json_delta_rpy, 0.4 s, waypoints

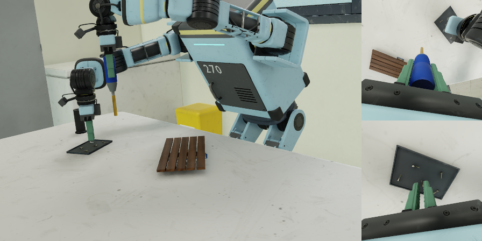R 628 -151 42, 0 -1 -100, -51 -86 1, 10. L 602 2 275, 0 0 -100, -50 -86 0, 36. Base. Camera 1299 1245 453, -59 -77 -24, -78 63 -8

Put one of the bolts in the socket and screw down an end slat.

{"right": {"position": {"x": -1.2, "y": 0.7, "z": -13.3}, "rotation": {"roll": 0.5, "pitch": 0.1, "yaw": -4.7}}, "left": {"position": {"x": -0.2, "y": 0.0, "z": 1.0}, "rotation": {"roll": 0.0, "pitch": 0.4, "yaw": 0.0}, "grip": 0.00}, "base": {"forward": 0.0, "left": 0.4, "turn_left": 0.0}}
